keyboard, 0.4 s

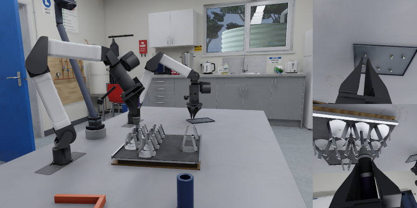R -99 186 940, 54 84 8, -14 0 99, 33. L 210 316 1383, -1 100 -8, 99 2 10, 10. Camera 344, 0 16 99, 100 3 0

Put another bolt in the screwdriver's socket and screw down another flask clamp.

R> r3 x10 L> d1 f4
